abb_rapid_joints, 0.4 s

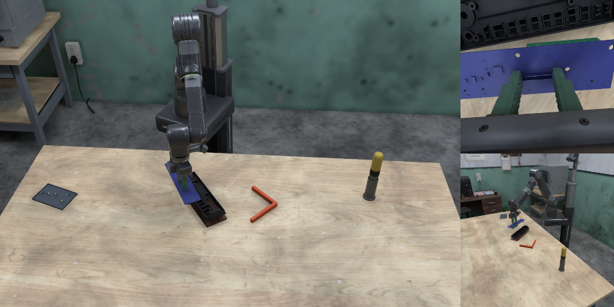R joints -35 45 83 0 53 -106, 519 245 132, -2 -2 -100, 62 78 -3, 35. Torso joints 459. Base. Camera 1584 1017 1344, -68 -37 -64, -46 89 -2
MoveAbsJ [-35.4,45.1,83.3,-0.3,53.1,-105.9], vmax, fine, tool0;
g_MoveTo 35.2;
Set_torso [458.8];
Set_base [0.0,0.0,0.0];

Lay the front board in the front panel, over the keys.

MoveAbsJ [-42.4,45.3,85.4,0.3,49.5,-105.0], vmax, fine, tool0;
g_MoveTo 25.2;
Set_base [-0.1,0.1,0.0];
